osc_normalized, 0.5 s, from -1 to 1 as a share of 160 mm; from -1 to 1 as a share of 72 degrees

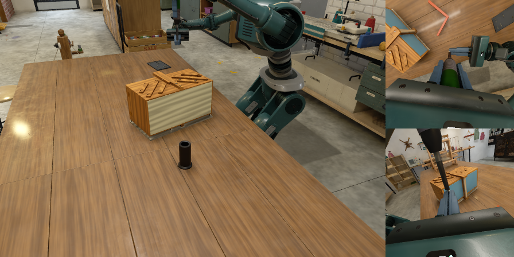R 431 -71 1000, 9 99 -13, 100 -9 0, 2. L 431 -61 1130, 0 0 -100, -34 -94 0, 31. Base. Camera 505 1301 1373, -9 -84 -53, -99 11 0

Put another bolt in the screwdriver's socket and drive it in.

[0.000, 0.000, 0.000, 0.000, 0.000, 0.000, 1.00, 0.002, -0.005, -0.035, 0.000, 0.000, 0.000, 0.97, 0.000, 0.000, 0.000]
